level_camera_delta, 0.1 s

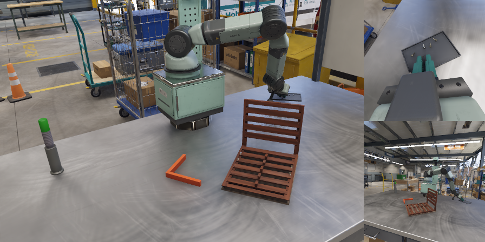R 494 629 1526, 43 62 65, 83 0 -55, 11. Camera 656, -3 44 90, 100 6 0

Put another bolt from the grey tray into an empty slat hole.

R500503499500500500500
